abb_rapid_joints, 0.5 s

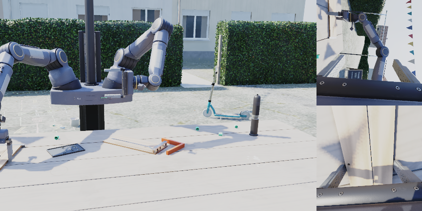R joints 26 72 3 49 -27 54 -2, 593 -420 16, -1 0 -100, 16 99 0, 110. L joints 20 49 8 100 65 74 -57, 472 53 300, 2 -100 0, 0 0 100, 110. Torso joints 585. Base. Camera 1903 -68 538, -94 24 -23, 24 97 2
T_ROB_R: MoveAbsJ [26.3,71.6,3.0,49.1,-26.8,54.2,-1.8], vmax, fine, tool0;
T_ROB_R: g_MoveTo 110.0;
T_ROB_L: MoveAbsJ [19.5,49.2,8.3,100.0,64.8,74.3,-57.3], vmax, fine, tool0;
T_ROB_L: g_MoveTo 110.0;
Set_torso [584.8];
Set_base [0.0,0.0,0.0];

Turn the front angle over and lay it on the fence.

T_ROB_R: MoveAbsJ [26.2,71.0,3.0,49.5,-26.7,54.5,-1.8], vmax, fine, tool0;
T_ROB_R: g_MoveTo 90.0;
Set_base [0.0,-0.1,0.0];
